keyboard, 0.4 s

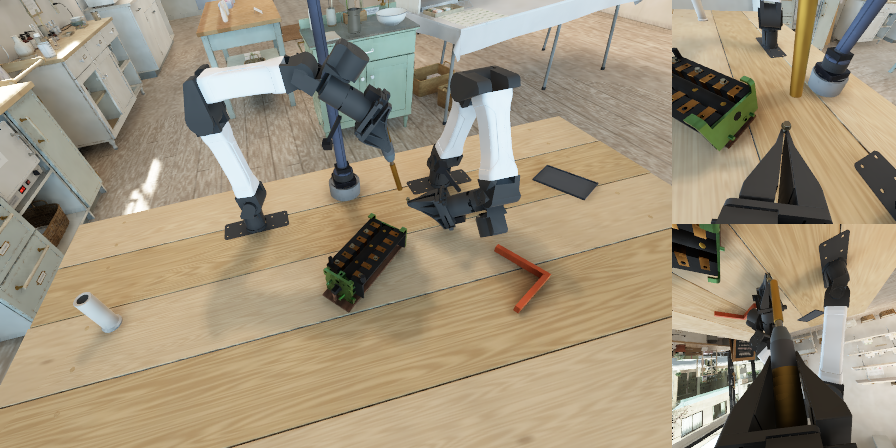R 73 421 675, 80 60 -5, 7 0 100, 30. L 142 598 658, -85 46 24, 30 8 95, 3. Camera 682, -8 70 71, 99 11 0

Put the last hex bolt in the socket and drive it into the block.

R> x5 L> a18 r4 w11 i5 q1 j1 x3
